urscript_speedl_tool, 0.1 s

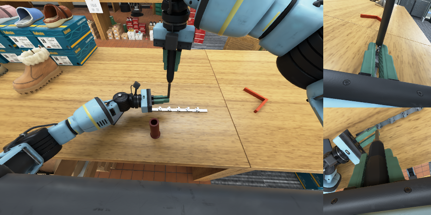R 34 227 357, -1 100 -1, 98 1 -22, 27. L 24 402 356, 99 4 12, 12 0 -99, 8. Base. Camera 1251, 0 80 60, 100 0 0

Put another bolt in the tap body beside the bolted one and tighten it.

speedl(in_tool([0.000, 0.000, 0.000, 0.00, 0.00, 0.00]), a=5) # right
rq_move(255) # right
speedl(in_tool([-0.005, 0.002, -0.015, 0.00, 0.00, 0.00]), a=5) # left
rq_move(216) # left
set_base([0.000, 0.000, 0.00])
